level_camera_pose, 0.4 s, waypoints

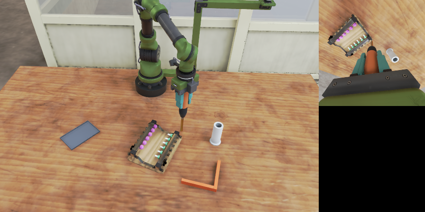R 91 667 749, 0 100 0, 78 0 63, 32. Camera 884, 0 68 74, 100 0 0
R523667437500600500578500563032

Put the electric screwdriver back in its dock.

R523666437500600500578500563015
